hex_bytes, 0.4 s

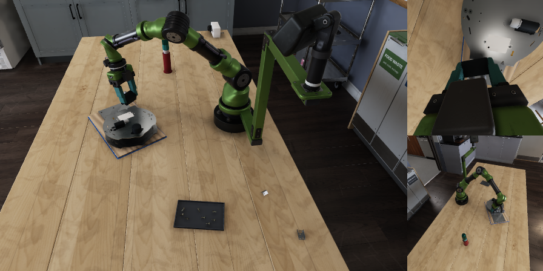R -310 659 1008, 16 98 -9, -54 1 -84, 55. Camera 765, 0 65 76, 100 0 0

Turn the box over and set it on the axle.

8F599E7DA742A78A61840
